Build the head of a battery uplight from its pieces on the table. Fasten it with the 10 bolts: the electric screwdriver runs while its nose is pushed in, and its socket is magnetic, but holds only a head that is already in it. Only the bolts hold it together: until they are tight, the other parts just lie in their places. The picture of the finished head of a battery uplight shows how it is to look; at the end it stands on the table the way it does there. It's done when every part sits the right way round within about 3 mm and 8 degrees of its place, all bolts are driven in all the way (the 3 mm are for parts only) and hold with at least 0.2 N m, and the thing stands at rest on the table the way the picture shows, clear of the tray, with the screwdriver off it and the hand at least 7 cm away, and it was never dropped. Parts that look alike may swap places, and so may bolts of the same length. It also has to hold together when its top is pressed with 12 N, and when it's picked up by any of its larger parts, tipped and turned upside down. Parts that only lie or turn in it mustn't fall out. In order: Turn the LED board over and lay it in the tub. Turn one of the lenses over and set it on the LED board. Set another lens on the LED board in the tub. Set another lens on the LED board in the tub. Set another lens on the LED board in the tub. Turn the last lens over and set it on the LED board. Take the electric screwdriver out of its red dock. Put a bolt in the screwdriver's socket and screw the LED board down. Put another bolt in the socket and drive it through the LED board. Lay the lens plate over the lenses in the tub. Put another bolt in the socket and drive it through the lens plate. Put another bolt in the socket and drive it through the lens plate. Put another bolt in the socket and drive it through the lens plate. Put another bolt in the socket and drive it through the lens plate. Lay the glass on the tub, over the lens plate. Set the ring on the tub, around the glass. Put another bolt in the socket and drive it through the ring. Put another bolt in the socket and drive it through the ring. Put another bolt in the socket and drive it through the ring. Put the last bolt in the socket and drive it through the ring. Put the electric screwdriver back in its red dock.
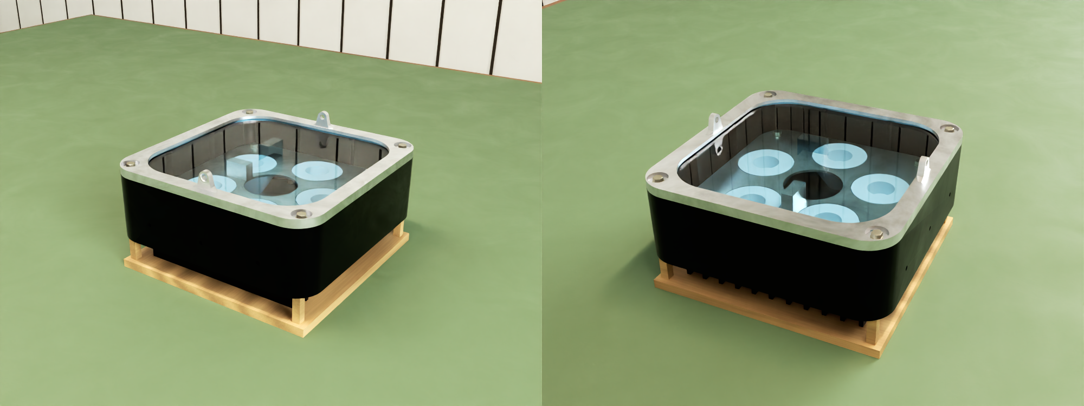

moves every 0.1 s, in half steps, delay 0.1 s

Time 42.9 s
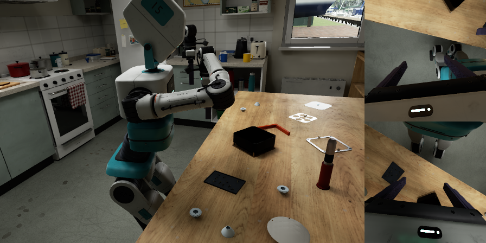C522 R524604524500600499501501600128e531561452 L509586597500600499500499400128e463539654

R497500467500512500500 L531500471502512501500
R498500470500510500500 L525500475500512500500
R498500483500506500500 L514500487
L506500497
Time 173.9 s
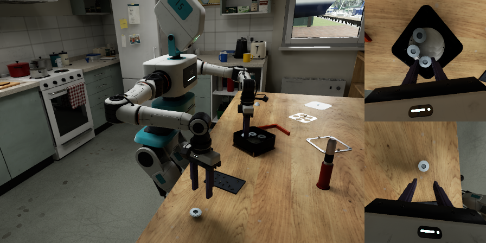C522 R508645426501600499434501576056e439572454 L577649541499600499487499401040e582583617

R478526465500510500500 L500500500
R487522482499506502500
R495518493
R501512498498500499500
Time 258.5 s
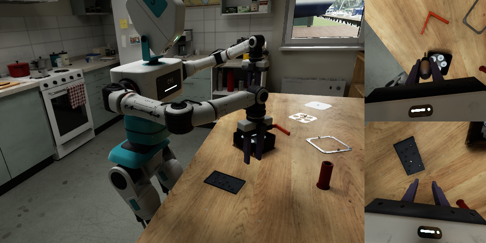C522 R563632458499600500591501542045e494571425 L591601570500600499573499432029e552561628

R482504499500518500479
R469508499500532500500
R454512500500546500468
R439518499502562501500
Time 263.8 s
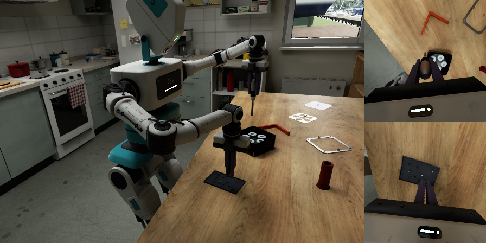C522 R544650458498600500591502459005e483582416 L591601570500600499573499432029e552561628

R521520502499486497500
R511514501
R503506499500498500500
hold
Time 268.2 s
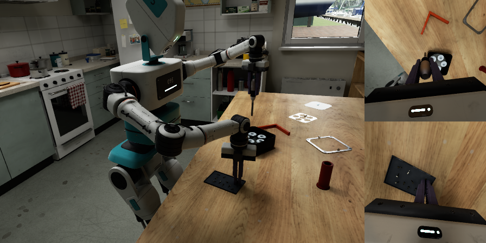C522 R550660460499600500595501470005e486586420 L591601570500600498573499432029e552561628

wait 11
R500502500500500500495 L500498496500502500500
L497500485500508500500
R500500500 L494500469500516500500
R500494500 L489500449500526500500
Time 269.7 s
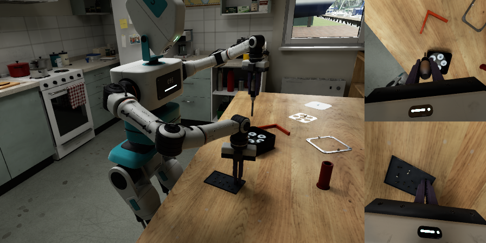C522 R550660460499600500595501470002e486586420 L590601566500600498569499427029e553561626

R503486499501502498500 L486498429500534500500
R505478503506504494500 L485498415500542500500e532484445
R510476510513506489500 L485498406500548500500e531474437
R520476518524510481500 L484498403498550499500
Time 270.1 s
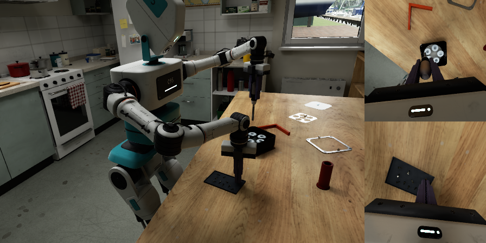C522 R551656461504600505594498467002e484585418 L588601548499600499543500410029e560557614

R530478525535512473500 L484500403498550499500
R536480531542516468500 L483500400498548499500e523476424
R539482533546518466500 L483498400501548498500
R539482533549518465500 L485496401499550497500e514478415
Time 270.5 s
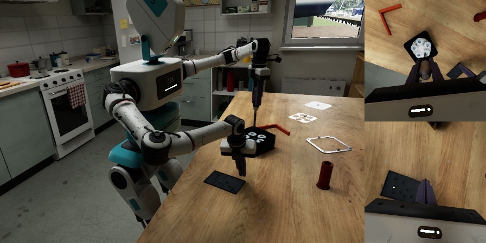C522 R558652467528591532588489455002e473591411 L584601526499600500506500400029e566553596

R540480531552516467500 L485498401498550499500
R540478531554516468500 L485498401498550499500
R538476530554514468500 L483500400500550500500
R536476531555512470500 L484498398500548500500
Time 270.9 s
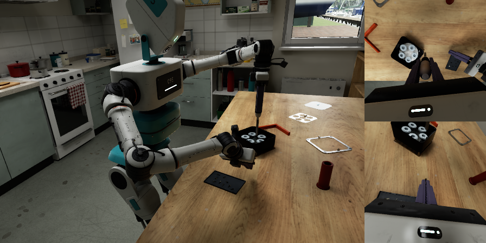C522 R566647474552563558579490440002e460603410 L581601504499600500468500405029e567551576

R533476527553512474500 L484498403498548499500
R528476524547510475500 L487502411498544499500e479492416
R522480519538506480500 L491504425498538499500
R517486511528504486500 L493504442499530497500
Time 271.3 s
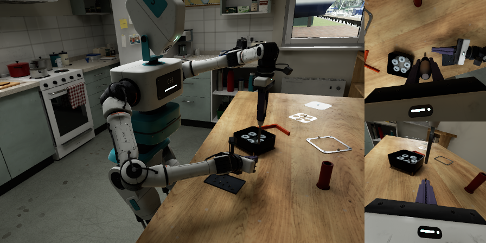C522 R572643478565529571574499433002e455618419 L577602484499600500439499421029e563550556

R511490506516502491500 L493506462499520497500
R503496504506502497500 L496506482498510499500
L501502494
L501500498
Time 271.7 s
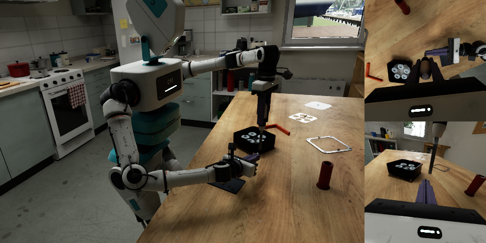C522 R574642479567521572573501432002e454622422 L577603478499600500431499428029e561551551

R500500500
hold
hold
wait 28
L499502502
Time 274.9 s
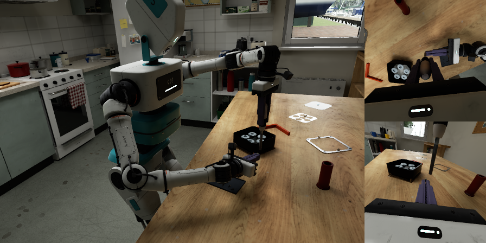C522 R574642479567521572573501432002e454622422 L576603478499600500431499427029e561551551

L494510506
L493518510
L492520511
L493516508
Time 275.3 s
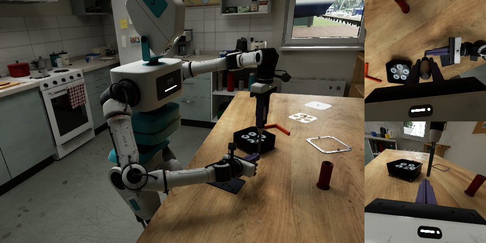C522 R574642479567521572573501432002e454622422 L575607480500600500431499427029e563553554

L496508503
L499504502
L500504500
L502504501500516500500
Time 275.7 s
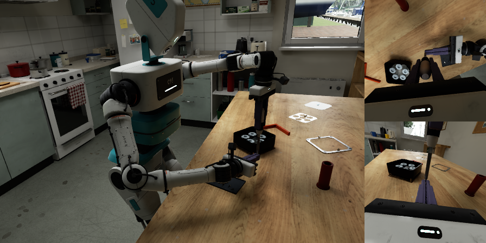C522 R574642479566521572573501432002e454622422 L575608480499600499431499427029e563554554

L500504500500548500500
L500502500500572500500e500500500
L500502500501582498500
L500502500501582498500
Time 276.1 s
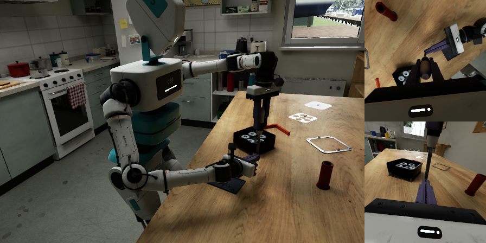C522 R574642479567522571573501432002e454622422 L574608480499600499405499467029e563555554

L500504500501582498500
L500502500500582500500e500500500
L501502498500582500500
L501502498500566500500
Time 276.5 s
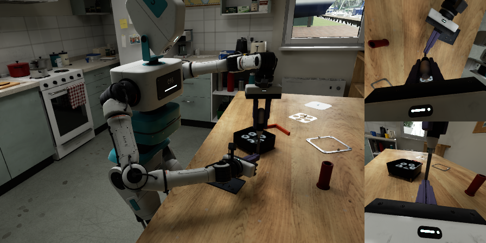C522 R574642479567522571573501432001e454622422 L574609480499600500404499529029e563555554

L500506500501534498500
R500496500502500496500 L500510500
R499496502507500492500 L500512500
R501494503513498489500 L502512501
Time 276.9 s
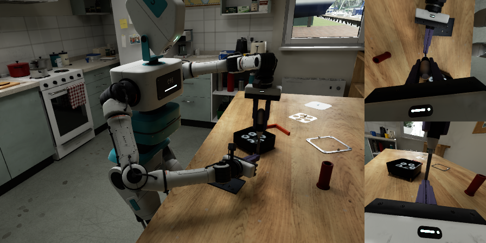C522 R574643479567519572573501432001e454623424 L574610480499600500410499543029e563556553

R501494503514498487500
R501494503514500487500 L500506500
R502494501511500488500 L500502500
R502494501510500490500
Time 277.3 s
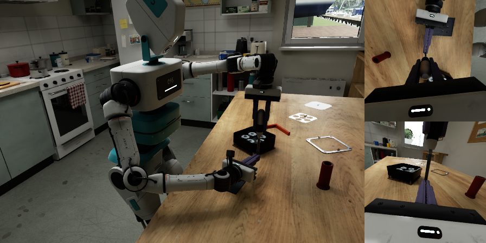C522 R574643479568507573573501432002e453629430 L574610480500600500410500543029e563556553

L500502500
hold
hold
hold
hold
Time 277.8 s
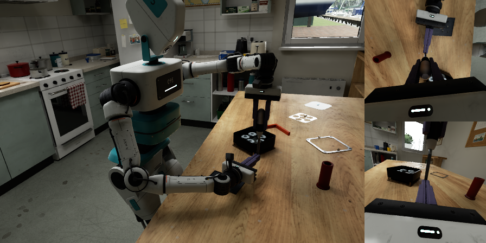C522 R574643480568504573573501432001e453630432 L574610480500600501410500543029e563556553

hold
hold
R500498500501500498514
R500498500501500498511
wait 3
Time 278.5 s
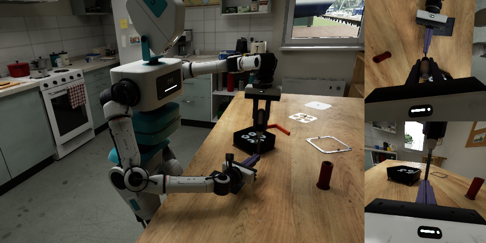C522 R574642479568504573573501432011e454630432 L574610480500600500410500543029e563556553

L500500500
L500496500
L500494500
L500490500
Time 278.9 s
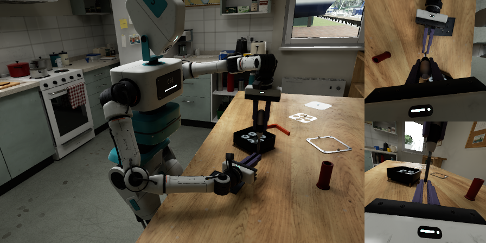C522 R574642480568503573573501432012e454630432 L574610480500600500410500543029e563556553

L498486499
L498480499
L500474500
L500472500
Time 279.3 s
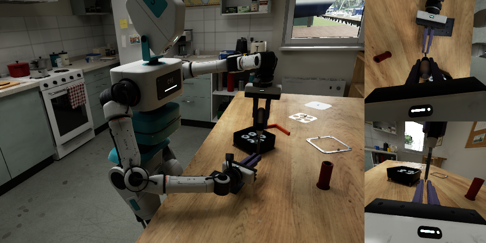C522 R574642480568503573573501432012e454630432 L574607480500600500410500543029e563554553

L500472500
L500476500
L500482500
L499488502
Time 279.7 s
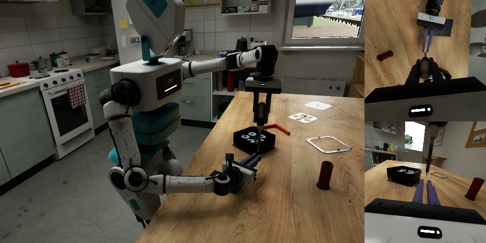C522 R574642480568503573573501432012e454630432 L574602480500600500410500543029e562552552

hold
L500498500
hold
hold
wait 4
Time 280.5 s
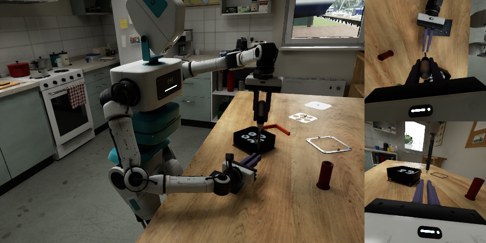C522 R574642480568503573573501432012e453630432 L574601480500600500410500543029e562552552

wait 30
R497500501501500507500 L502500508500496500500
R494502499501500514500 L506502519500492500500e507496524
R488504496502504526500 L511506538500484500500
R482508495504506539503 L517510557500474500500
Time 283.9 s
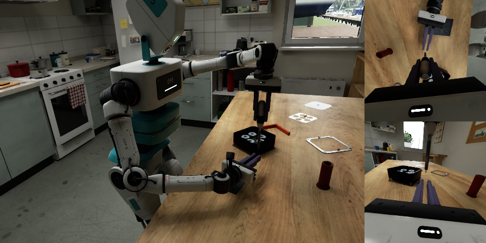C522 R573643479568510572572510431012e452627428 L575602484500600500407500536029e564552557

R475512496506508553500 L523514576500464500500
R469512495507512563500 L529510589500458500500
R468512492506516565500 L530506591499458502500e511506585
R469512490505520562495e524394434 L529502586501460503500
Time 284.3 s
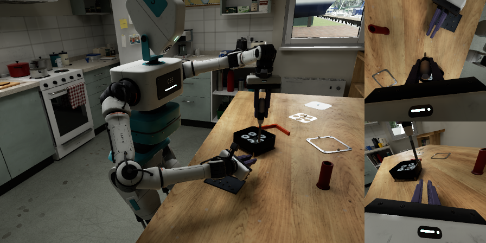C522 R566645478564536567554541426015e452610412 L581605502500600499400500507029e568554575

R469512490504522559500e532390449 L526498582502460501500
R467512489504524556500 L526496582500462500500
R466514491503528558500 L527498585500462500500
R465512488500534559500 L530498591502458501500
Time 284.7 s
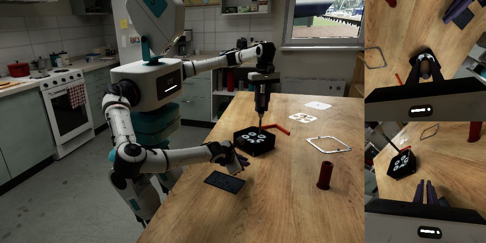C522 R559648476555561557518559421010e459590404 L588604521500600499403500477029e567556592

R464512487497540560500 L534500593502456501500
R464510487496544559500e538452505 L531506590500456500500
R464510487493546555503 L527514580500456500500
R462510486490548552503 L521532562502460501500
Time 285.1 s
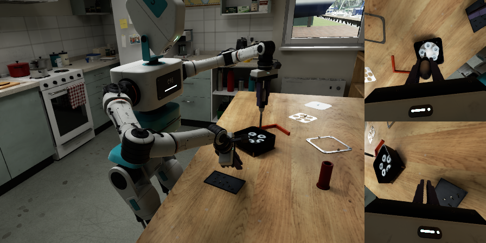C522 R551649473539583539467553422010e466580404 L595606541500600499416500446029e563558607

R461510484490550549503 L516546543502464501500
R462506482486552547503 L510550524501472498500
R461506484482554542495 L504544509501480498500
R464508487480552537500e553472533 L499530502500488500500e497504505
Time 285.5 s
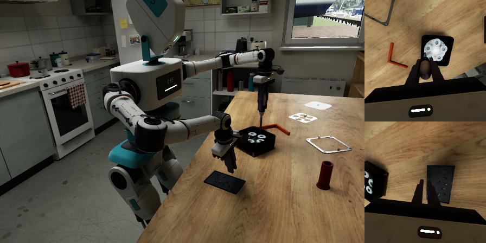C522 R543651470519597518425526440013e476574409 L597617547500600500430500429029e562562612

R468510487480548533500 L500516500
R473508490482538525500
R480510494487526516500
R488512496493514510500 L498498499
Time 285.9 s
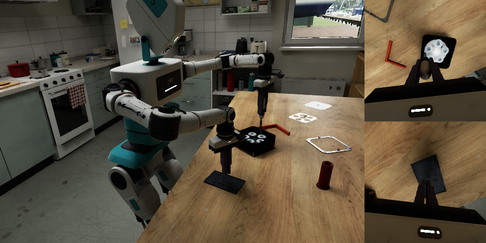C522 R537653468503600502407504463006e485571415 L597619547500600500431500427029e561562613

R494512499497506505500
hold
R500502500
hold
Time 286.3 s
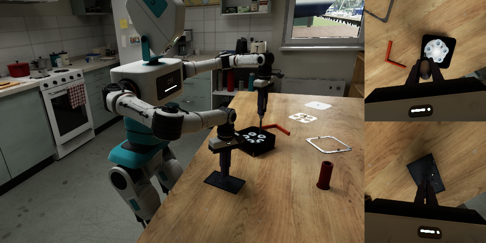C522 R536654468501600500406501465006e486572416 L597619547500600500431500427029e561562613

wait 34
R499504497500502500500 L496502503
R500510496 L492508507
R502516492500502500500 L491512509
R502522492500502500500 L495510504
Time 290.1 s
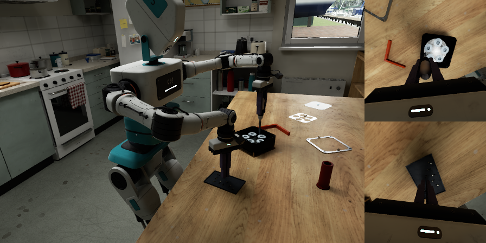C522 R537656467501600500406501466006e485573416 L596621548500600500431500428029e561563615

R501522494500502500500 L499508502
R502518496 L500508500
R501512498 L500508500
R500508500 L501506498
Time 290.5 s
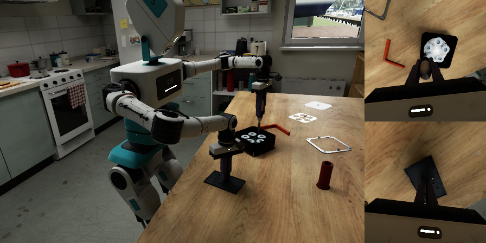C522 R537660466501600500406501467006e485575416 L596623548500600500431500427029e560564615

R500504500 L500506500
L500506500
L502508501
hold
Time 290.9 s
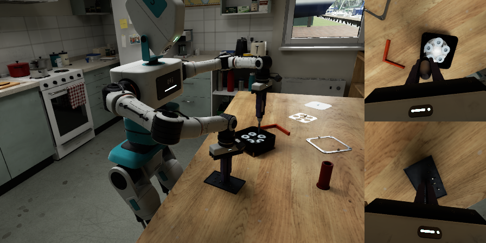C522 R537660466501600500406501467006e485575416 L596623548500600500431500427029e560564615

hold
L500506500
L500508500
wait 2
L499506502
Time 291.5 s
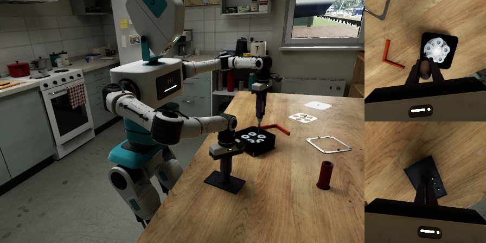C522 R537660466501600500406501467006e485575416 L596624548500600500431500427029e561564615

hold
hold
hold
hold
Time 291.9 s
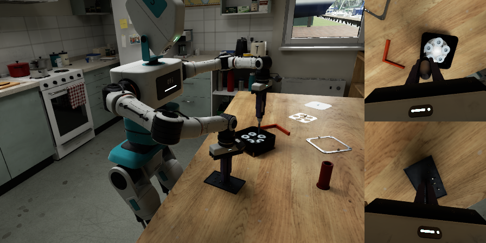C522 R537660466501600500406501467006e485575416 L596624548501600499431500427029e560564615

L500508500
hold
hold
hold
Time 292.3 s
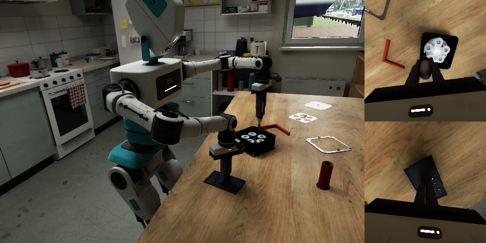C522 R537660466501600500406501467006e485575416 L596624548501600500431500427029e560564615

hold
hold
hold
hold
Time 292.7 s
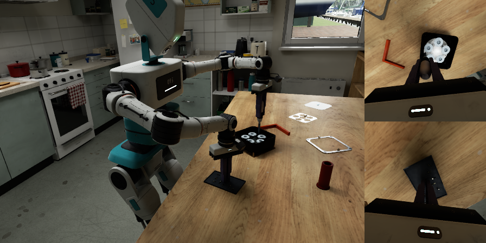C522 R537660466501600500406501467006e485575416 L596624548501600500431500427029e560564615

hold
hold
L500508500
L502508501
hold
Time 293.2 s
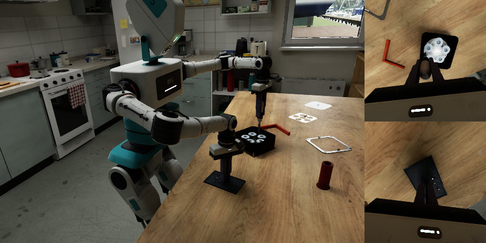C522 R537660466501600500406501467006e485575416 L596624548501600500431500427029e561564615

L501508503
hold
L501508503
L501508503
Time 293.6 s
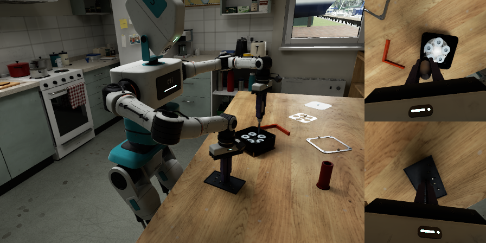C522 R537660466501600500406501467006e485575416 L596624548500600499431500427029e560565615

hold
L502508501
hold
hold
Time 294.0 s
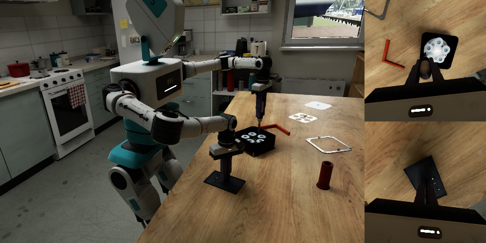C522 R537660466501600500406501467006e485575416 L596624548500600499431499427029e560565615

hold
hold
hold
hold
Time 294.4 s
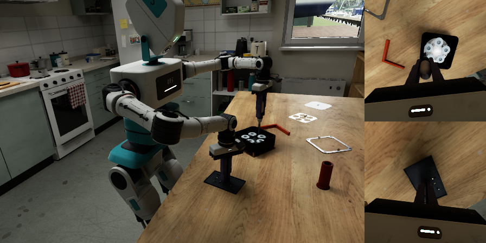C522 R537660466501600500406501467006e485575416 L596624548500600499431499427029e560565615

hold
hold
hold
L499508502
hold
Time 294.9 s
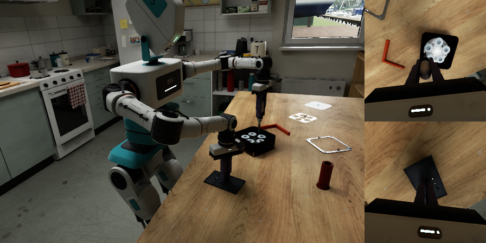C522 R537660466501600500406501467006e485575416 L596624548500600499431500427029e560565615

L499510502
hold
hold
L500510500
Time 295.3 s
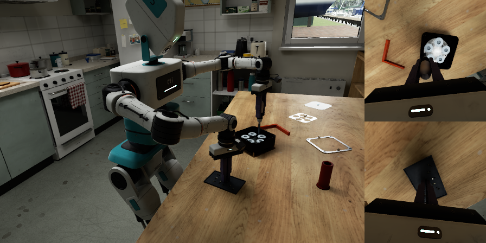C522 R537660466501600500406501467006e485575416 L596624548501600499431500427029e560565615

hold
hold
hold
L501508503
